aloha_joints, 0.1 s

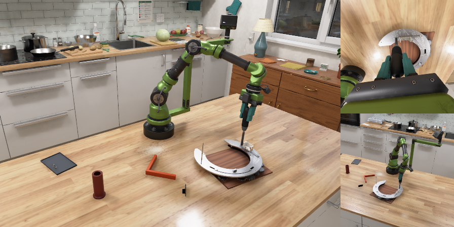R joints -47 28 -20 82 -25 91 91, 395 216 194, -1 -16 -99, 100 -1 -1, 30. Camera 1101 -796 747, -71 56 -42, 61 79 3
[-0.812, 0.488, -0.357, 1.423, -0.438, 1.595, 1.590, 0.32]

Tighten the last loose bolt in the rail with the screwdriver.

[-0.813, 0.488, -0.357, 1.435, -0.431, 1.575, 1.601, 0.00]
